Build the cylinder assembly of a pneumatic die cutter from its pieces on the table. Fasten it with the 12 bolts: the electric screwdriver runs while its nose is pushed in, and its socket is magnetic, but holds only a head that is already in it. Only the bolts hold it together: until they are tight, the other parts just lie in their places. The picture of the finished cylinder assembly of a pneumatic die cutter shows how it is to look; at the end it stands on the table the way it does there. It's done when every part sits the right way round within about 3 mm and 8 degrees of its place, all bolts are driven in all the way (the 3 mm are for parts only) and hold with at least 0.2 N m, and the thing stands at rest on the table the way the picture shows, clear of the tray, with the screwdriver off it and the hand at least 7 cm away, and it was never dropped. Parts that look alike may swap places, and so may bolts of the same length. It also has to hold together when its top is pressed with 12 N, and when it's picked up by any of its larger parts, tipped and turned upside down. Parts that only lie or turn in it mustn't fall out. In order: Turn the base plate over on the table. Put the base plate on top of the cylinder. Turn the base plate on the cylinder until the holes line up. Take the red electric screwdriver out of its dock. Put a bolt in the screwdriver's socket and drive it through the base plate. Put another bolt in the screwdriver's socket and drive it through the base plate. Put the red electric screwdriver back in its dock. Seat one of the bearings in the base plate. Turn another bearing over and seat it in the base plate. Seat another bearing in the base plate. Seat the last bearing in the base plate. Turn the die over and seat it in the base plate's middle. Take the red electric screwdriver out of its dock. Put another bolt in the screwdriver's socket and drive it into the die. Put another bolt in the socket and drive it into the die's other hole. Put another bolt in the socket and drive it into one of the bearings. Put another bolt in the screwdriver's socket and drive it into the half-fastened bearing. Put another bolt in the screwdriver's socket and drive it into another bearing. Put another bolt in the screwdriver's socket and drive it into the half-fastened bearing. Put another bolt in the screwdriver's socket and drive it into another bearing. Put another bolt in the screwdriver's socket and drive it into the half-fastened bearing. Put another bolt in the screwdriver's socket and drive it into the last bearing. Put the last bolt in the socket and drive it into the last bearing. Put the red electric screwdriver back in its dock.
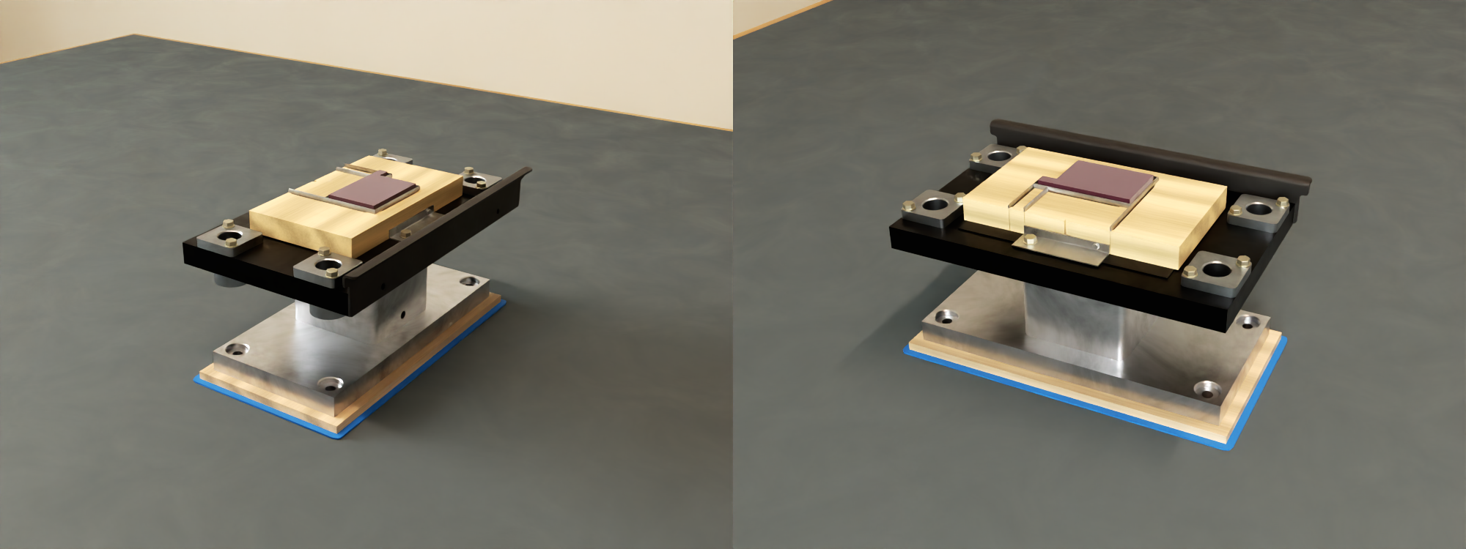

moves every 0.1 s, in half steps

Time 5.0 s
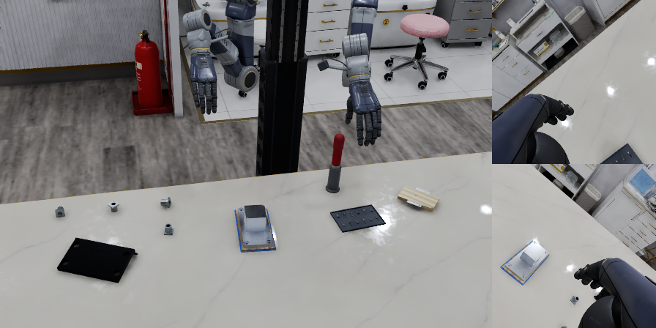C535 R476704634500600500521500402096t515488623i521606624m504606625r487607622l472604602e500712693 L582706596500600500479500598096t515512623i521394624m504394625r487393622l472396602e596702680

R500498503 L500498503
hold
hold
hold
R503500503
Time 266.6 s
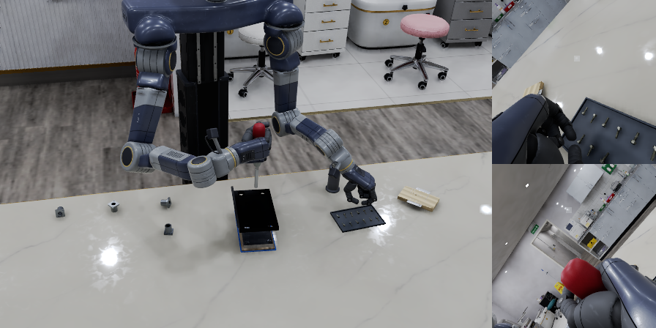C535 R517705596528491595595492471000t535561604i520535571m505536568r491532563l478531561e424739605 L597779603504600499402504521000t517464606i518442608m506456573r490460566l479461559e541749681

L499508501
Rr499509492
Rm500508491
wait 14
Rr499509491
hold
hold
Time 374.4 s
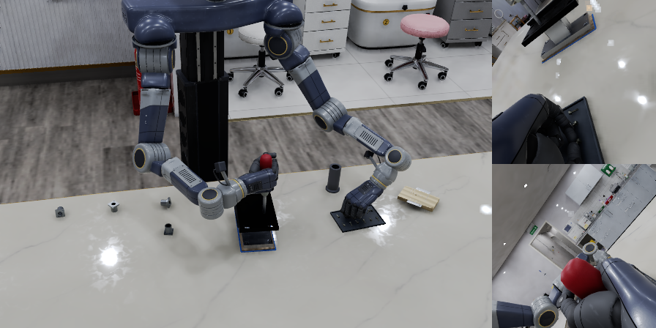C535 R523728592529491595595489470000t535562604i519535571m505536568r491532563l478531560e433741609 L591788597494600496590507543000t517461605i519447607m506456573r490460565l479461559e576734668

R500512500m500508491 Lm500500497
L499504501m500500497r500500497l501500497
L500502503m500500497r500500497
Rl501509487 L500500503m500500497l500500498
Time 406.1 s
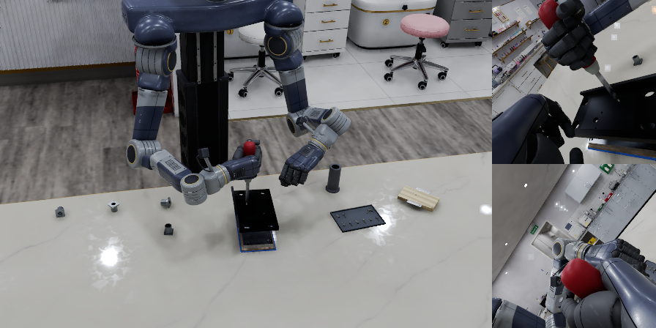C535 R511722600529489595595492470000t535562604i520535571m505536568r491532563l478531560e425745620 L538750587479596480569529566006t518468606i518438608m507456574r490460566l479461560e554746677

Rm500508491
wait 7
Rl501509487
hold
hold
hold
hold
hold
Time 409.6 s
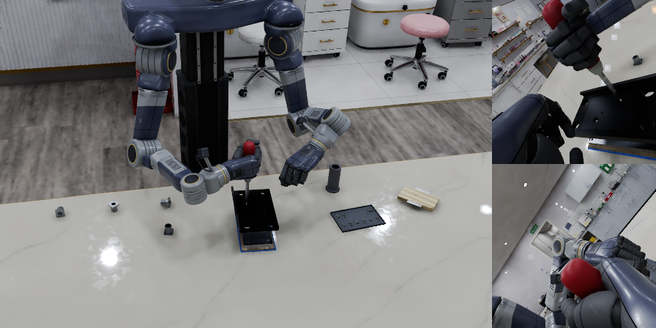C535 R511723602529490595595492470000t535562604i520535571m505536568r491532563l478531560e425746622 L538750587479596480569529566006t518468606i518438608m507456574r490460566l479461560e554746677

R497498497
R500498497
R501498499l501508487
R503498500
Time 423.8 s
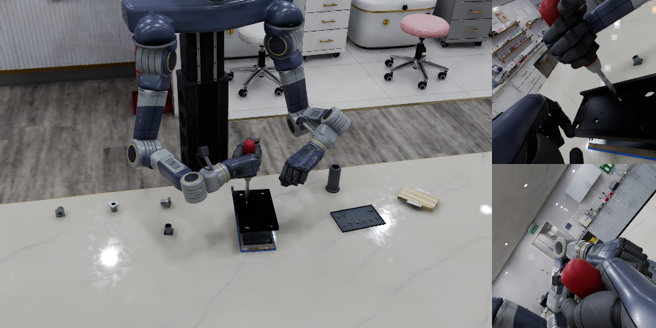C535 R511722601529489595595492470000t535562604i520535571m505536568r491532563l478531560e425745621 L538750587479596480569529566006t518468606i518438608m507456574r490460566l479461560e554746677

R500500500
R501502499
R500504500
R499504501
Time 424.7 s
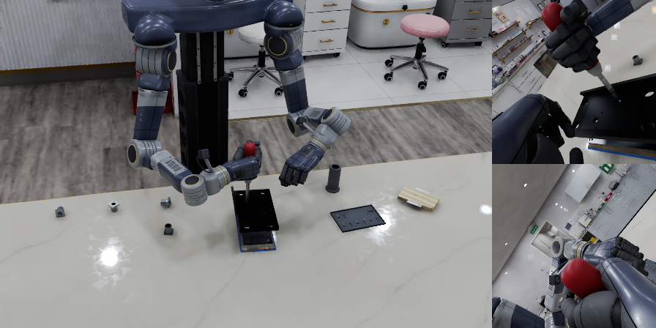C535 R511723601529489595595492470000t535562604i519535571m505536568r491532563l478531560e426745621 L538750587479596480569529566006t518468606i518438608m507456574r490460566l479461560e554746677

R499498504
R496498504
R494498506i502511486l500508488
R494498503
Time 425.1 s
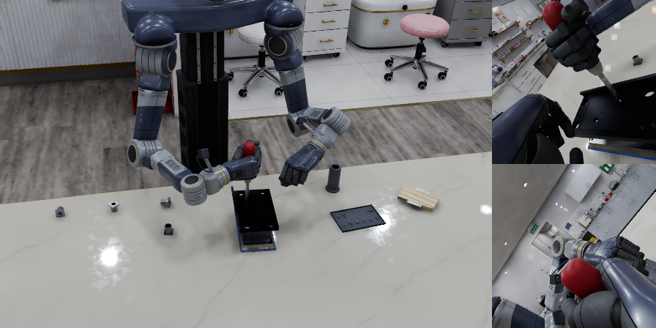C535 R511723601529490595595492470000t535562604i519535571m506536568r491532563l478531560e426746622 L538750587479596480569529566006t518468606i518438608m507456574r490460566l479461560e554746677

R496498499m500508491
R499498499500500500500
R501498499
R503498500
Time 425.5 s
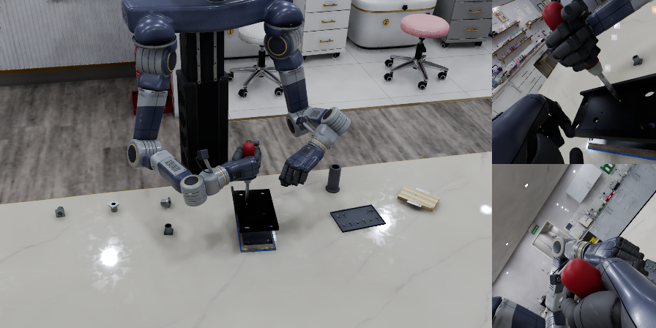C535 R511723601529489595595492470000t535562604i520535571m506536568r491532563l478531560e426745621 L538750587479596480569529566006t518468606i518438608m507456574r490460566l479461560e554746677

R503498500
R503498503
R501498504m499508491
R500498506
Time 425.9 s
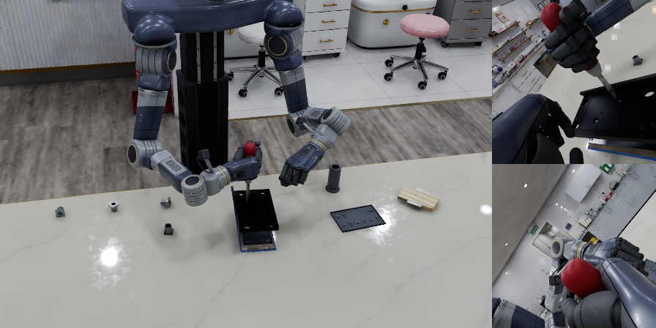C535 R511723601529489595595492470000t535562604i520535571m506536568r491532563l478531560e426745621 L538750587479596480569529566006t518468606i518438608m507456574r490460566l479461560e554746677

R499498504
R497498503
R496500501
Rl501509487
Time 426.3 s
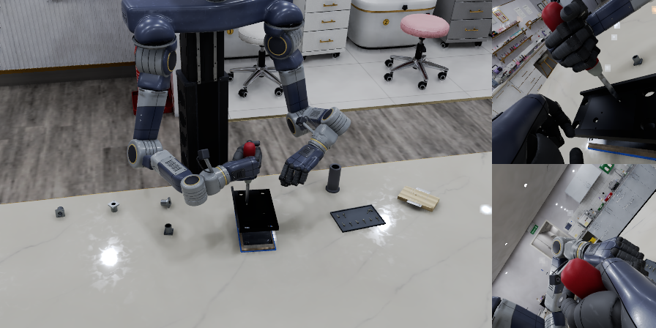C535 R511724601529489595595492470000t535562604i520535571m505536568r491532563l478531560e426745621 L538750587479596480569529566006t518468606i518438608m507456574r490460566l479461560e554746677

hold
hold
R501500501
Rm500508492
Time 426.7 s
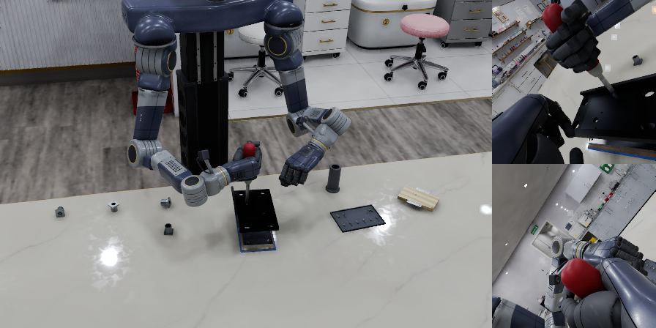C535 R511724601529489595595492470000t535562604i520535571m505536568r491532563l478531560e426745621 L538750587479596480569529566006t518468606i518438608m507456574r490460566l479461560e554746677

R499498501
hold
hold
hold
Rm501508491
hold
Rm500508490
hold
hold
hold
hold
Rl500508488
hold
hold
hold
hold
Rm500507490
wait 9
Rl501509487
hold
hold
Rm500508491
hold
hold
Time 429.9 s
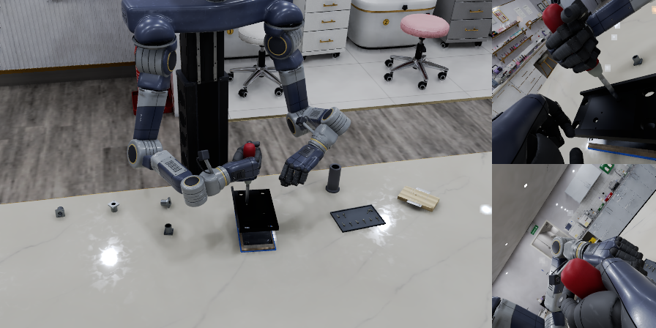C535 R511724601529489595595492470000t535562604i520535571m505536568r491532563l478531560e426745621 L538750587479596480569529566006t518468606i518438608m507456574r490460566l479461560e554746677

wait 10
Rl500508488
Rr500509491
hold
hold
hold
Rr499509491
hold
hold
hold
hold
hold
hold
hold
hold
R500502503
R499504504l501509487
Rm500509492r499509491
R497500503
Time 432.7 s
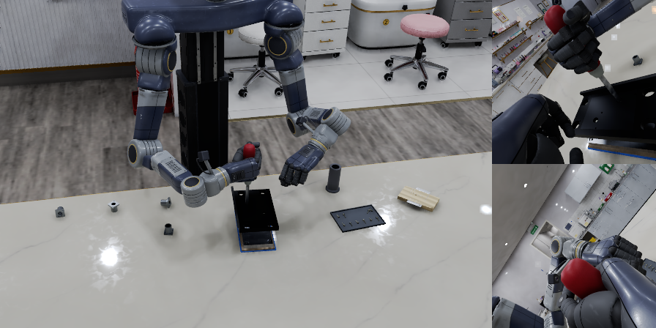C535 R511725601529489595595492470000t535562604i520535571m505536568r491532563l478531560e426746622 L538750587479596480569529566006t518468606i518438608m507456574r490460566l479461560e554746677

R500500503
Rm500508491
hold
R499498504
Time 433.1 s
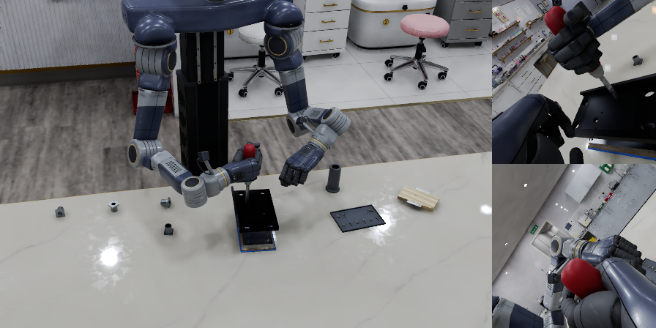C535 R511725601529489595595492470000t535562604i520535571m505536569r491532563l478531560e426746622 L538750587479596480569529566006t518468606i518438608m507456574r490460566l479461560e554746677

R497498506m500507490
R497500506
R497500503
hold
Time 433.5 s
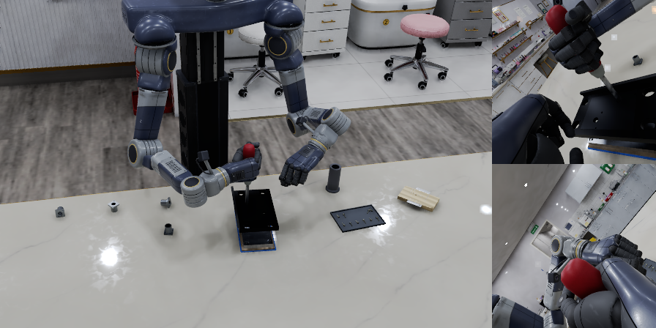C535 R511725601529490595595491470000t535562604i520535571m505536569r491532563l478531560e426746622 L538750587479596480569529566006t518468606i518438608m507456574r490460566l479461560e554746677

hold
R500500500m500507490
Ri502512487l500508488
R501500501
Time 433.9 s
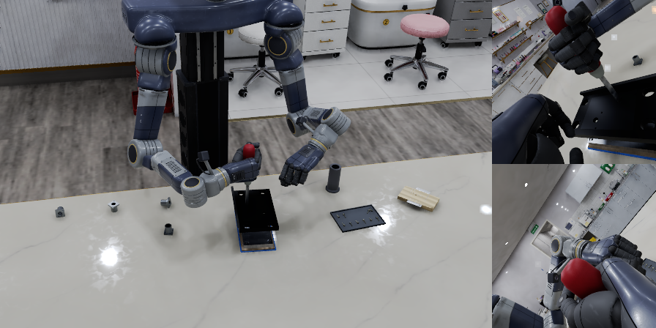C535 R511725601529490595595492470000t535562604i520535571m505536569r491532563l478531560e426746622 L538750587479596480569529566006t518468606i518438608m507456574r490460566l479461560e554746677

hold
Rm500508490
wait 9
Ri501511486
Rl501509488
hold
Ri502511486
hold
hold
Rr498509492
hold
hold
hold
Rr499509491
hold
hold
hold
hold
hold
Rr500509491
Rl500508487
hold
hold
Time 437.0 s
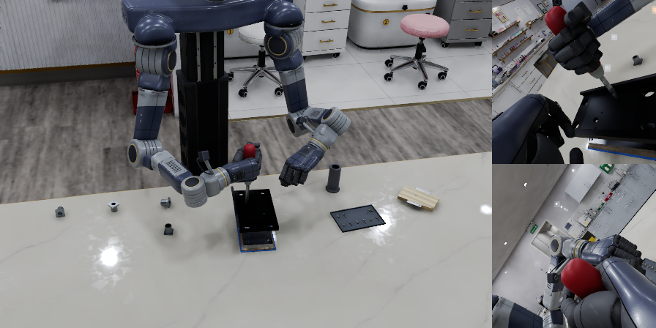C535 R511725601529490595595492470000t535562603i519535571m506536568r491532563l478531560e426746622 L538750587479596480569529566006t518468606i518438608m507456574r490460566l479461560e554746677

hold
Rm500508491
Rr499509491
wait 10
Ri501511485
hold
hold
hold
hold
hold
hold
hold
hold
Ri502511486
hold
hold
hold
hold
Rr498509491
hold
hold
R500504503
R500506503r499509491
R500506503l501509488
R500506503
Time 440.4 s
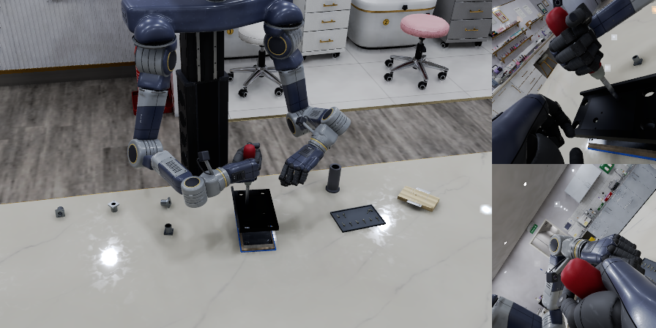C535 R511726601529490595595492470000t535562604i520535571m506536568r490532563l478531560e426746622 L538750587479596480569529566006t518468606i518438608m507456574r490460566l479461560e554746677

R500508503
hold
Rr500509491
R500506503
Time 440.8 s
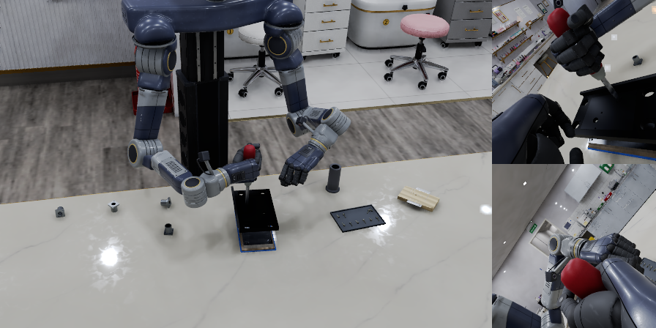C535 R511726601529491595595492470000t535562604i520535571m506536568r491532563l478531560e426746622 L538750587479596480569529566006t518468606i518438608m507456574r490460566l479461560e554746677

hold
hold
hold
hold
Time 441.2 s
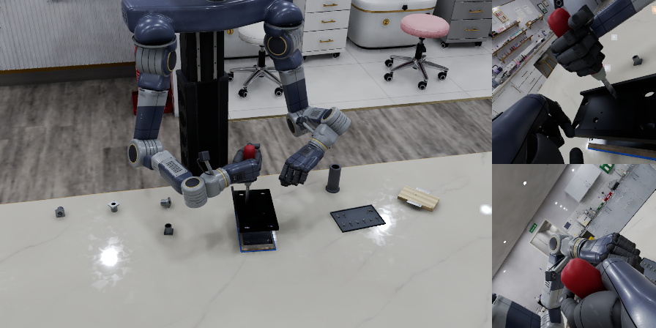C535 R511726601529491595595492470000t535562603i520535571m506536568r491532563l478531560e426746622 L538750587479596480569529566006t518468606i518438608m507456574r490460566l479461560e554746677

Re521508516
R500506500l500508488
R500508500
Rr499509491
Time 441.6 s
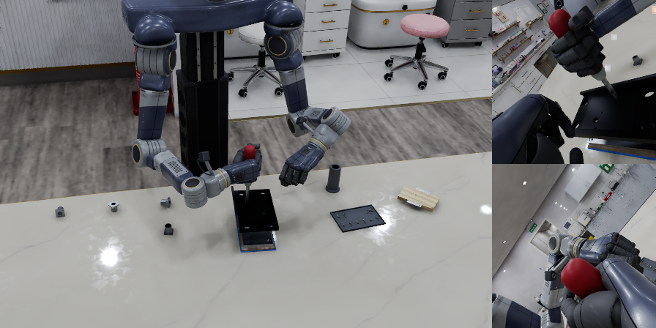C535 R511727601529491595595492470000t535562603i520535571m506536568r491532563l478531560e429747624 L538750587479596480569529566006t518468606i518438608m507456574r490460566l479461560e554746677

hold
R500508500m499508491
hold
hold
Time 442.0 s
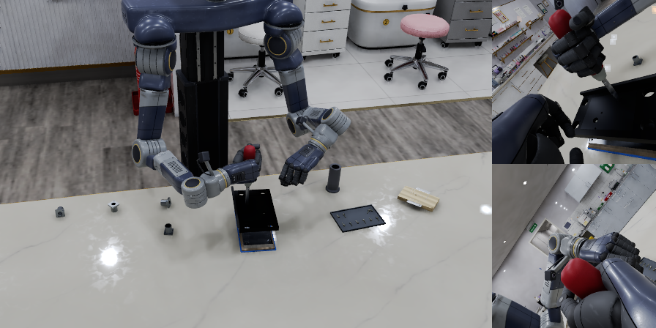C535 R511727602529492595595492470000t535562603i520535571m505536568r491532563l478531560e429747624 L538750587479596480569529566006t518468606i518438608m507456574r490460566l479461560e554746677

Rr498509492
hold
Rm500508491
hold
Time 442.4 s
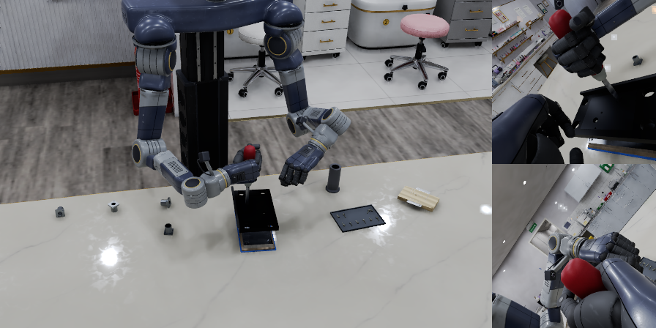C535 R511727602529491595595492470000t535562603i520535571m505536569r490532564l478531560e429747624 L538750587479596480569529566006t518468606i518438608m507456574r490460566l479461560e554746677

hold
Rr499509491
hold
hold
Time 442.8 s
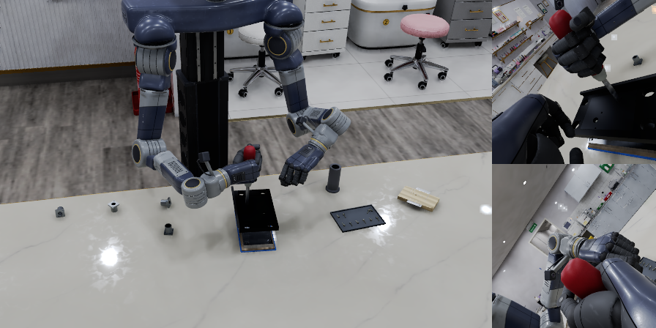C535 R511727601529491595595492470000t535562603i520535571m505536569r490532563l478531560e429747624 L538750587479596480569529566006t518468606i518438608m507456574r490460566l479461560e554746677

hold
hold
R499506501
Rm500508490r500509491
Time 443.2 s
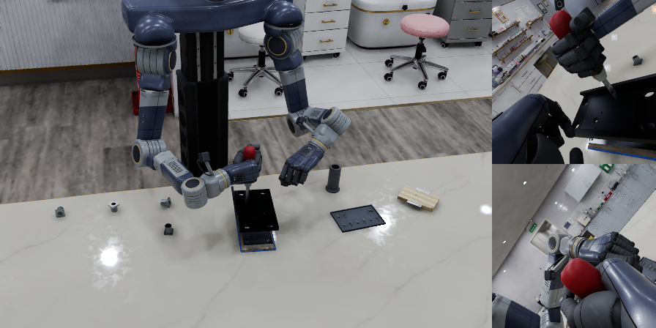C535 R511727601529491595595492470000t535562604i520535571m505536569r490532563l478531560e429747624 L538750587479596480569529566006t518468606i518438608m507456574r490460566l479461560e554746677

R500508500
hold
Ri501511486m500507490
hold
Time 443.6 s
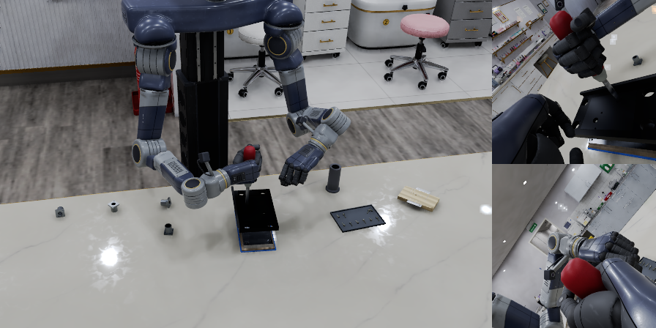C535 R511727602529491595595492470000t535562603i520535571m505536569r491532563l478531560e429747624 L538750587479596480569529566006t518468606i518438608m507456574r490460566l479461560e554746677

hold
hold
hold
Rm500508490r499509492
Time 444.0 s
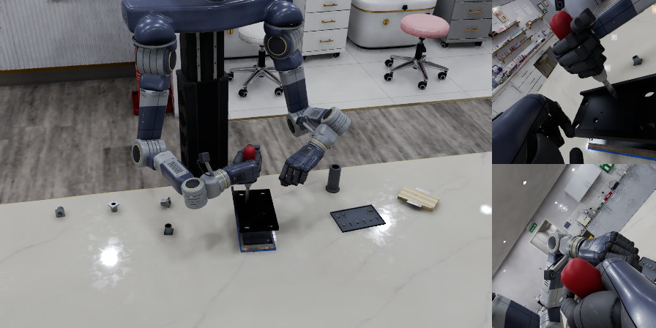C535 R511728602529491595595492470000t535562603i519535571m505536568r491532563l478531560e429747624 L538750587479596480569529566006t518468606i518438608m507456574r490460566l479461560e554746677

hold
hold
R500508500
hold
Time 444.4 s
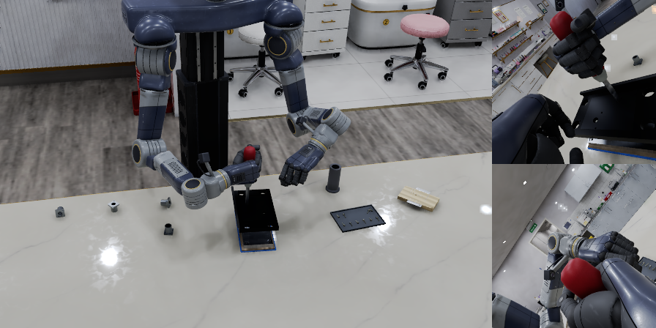C535 R511728601529491595595492470000t535562603i519535571m506536568r491532563l478531560e429747624 L538750587479596480569529566006t518468606i518438608m507456574r490460566l479461560e554746677

hold
hold
hold
Ri502511486r498509491
hold
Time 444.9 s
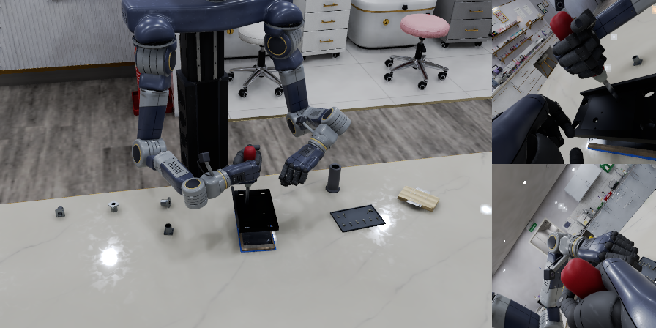C535 R511728602529492595595492470000t535562603i520535571m506536568r491532563l478531560e429747624 L538750587479596480569529566006t518468606i518438608m507456574r490460566l479461560e554746677

hold
Rm500508491
hold
hold
hold
Rr499509491
hold
Rl501509488
hold
hold
hold
hold
Rr500509492
hold
hold
hold
hold
Rr499509491
Ri501511486l500508488
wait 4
Rm499508492r498509491
hold
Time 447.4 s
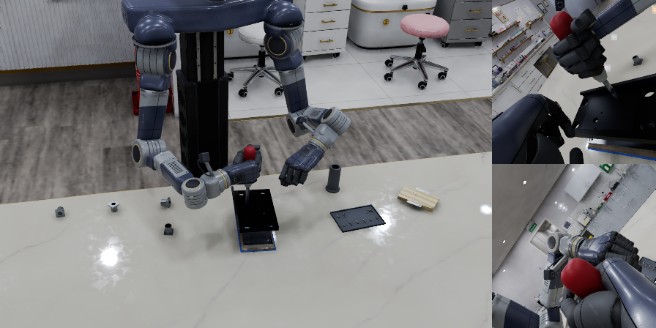C535 R511728602529492595595492470000t535562603i519535571m505536569r491532563l478531560e429747624 L538750587479596480569529566006t518468606i518438608m507456574r490460566l479461560e554746677

hold
Rm500508491
hold
hold
hold
hold
Rm500507490r499509492
hold
hold
hold
hold
Rr500509491
hold
Rm500507490
hold
hold
hold
Rm500508490
hold
hold
Rr499509492
Ri502511487
hold
hold
Rr498509491
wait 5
Rr499509491
Ri501511486
Rm500508491
hold
R499506499
R499504499
R499498499
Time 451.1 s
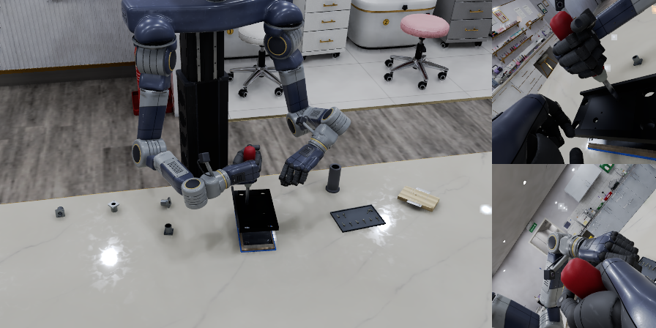C535 R511728601529491595595492470000t535562603i519535571m506536568r491532563l478531560e429747624 L538750587479596480569529566006t518468606i518438608m507456574r490460566l479461560e554746677

R497492500i502511486l501509488
R497484500
R500476500r500509491
R500458503
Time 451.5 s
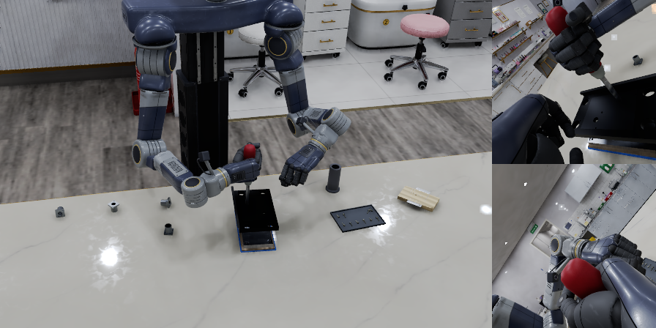C535 R511725601529490595595492470000t535562603i520535571m505536568r491532563l478531561e429747623 L538750587479596480569529566006t518468606i518438608m507456574r490460566l479461560e554746677

R501448504
R500444503
R500444503
R499456501
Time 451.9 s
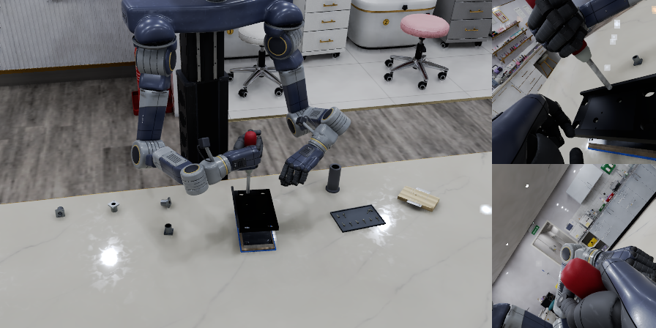C535 R511713601529489595595492470000t535562603i520535571m505536568r491532563l478531561e429746621 L538750587479596480569529566006t518468606i518438608m507456574r490460566l479461560e554746677

R499472501l500508488
R499486501r499509491
hold
hold
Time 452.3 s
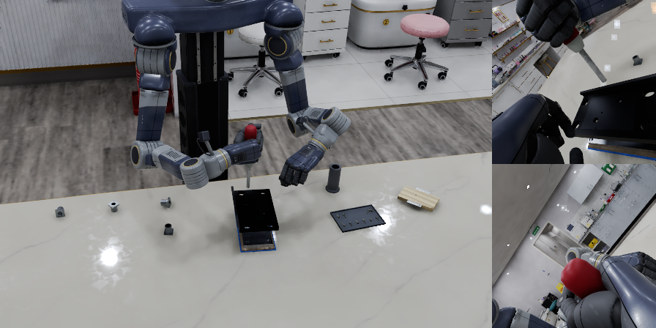C535 R511709601529489595595492470000t535562603i520535571m505536568r491532563l478531561e429745619 L538750587479596480569529566006t518468606i518438608m507456574r490460566l479461560e554746677

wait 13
Rr498509491
hold
hold
hold
hold
Rr499509491
hold
hold
Rr500509491
hold
Rm500508492
hold
Ri501511485
Rm500508491
hold
hold
hold
Rr499509492
hold
Rm500507490
Ri502511486
hold
R497496503
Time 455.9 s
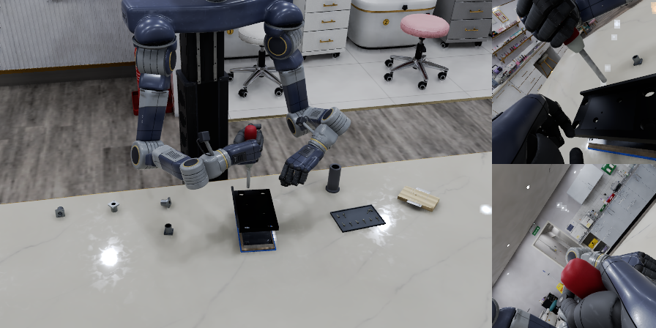C535 R511710601529489595595492470000t535562604i520535571m505536569r491532563l478531560e429745619 L538750587479596480569529566006t518468606i518438608m507456574r490460566l479461560e554746677

R497490503
R499486501
R499482501l501508487
R499480501
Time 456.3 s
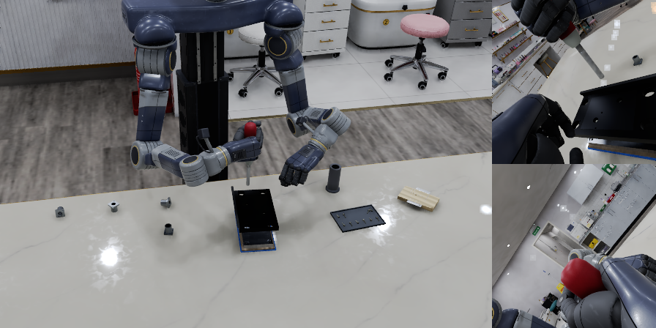C535 R511707601529489595595492470000t535562604i520535571m505536569r491532563l478531560e428745619 L538750587479596480569529566006t518468606i518438608m507456574r490460566l479461560e554746677

R499482501
R500486503m500508490
hold
hold
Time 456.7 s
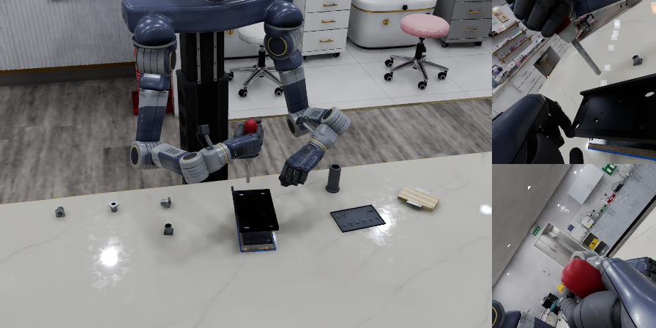C535 R511705601529489595595492470000t535562604i520535571m505536569r491532563l478531560e428745617 L538750587479596480569529566006t518468606i518438608m507456574r490460566l479461560e554746677

hold
Rr499509491
hold
B499501499
Rl501509488 B496509494
B490521484
Rm500507489 L503498506500500500500 B484535474
